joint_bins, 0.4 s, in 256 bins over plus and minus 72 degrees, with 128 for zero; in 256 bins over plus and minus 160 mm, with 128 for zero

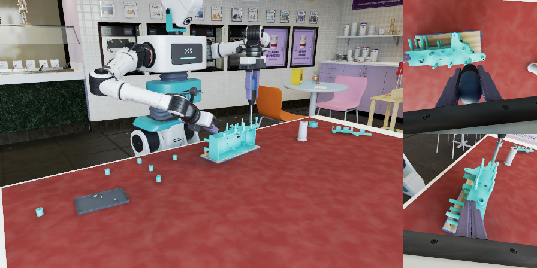R joints 63 57 -78 86 -44 66 -90, 452 -150 127, -12 84 -53, 99 14 0, 0. L joints 100 19 -87 85 -82 96 -113, 485 55 243, 1 0 -100, 0 100 0, 35. Torso joints 349. Base. Camera 1193 -997 462, -66 69 -30, 72 69 -1

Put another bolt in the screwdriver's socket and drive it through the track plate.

128 128 128 128 128 128 128 9 127 128 128 129 127 127 128 50 128 128 128 128
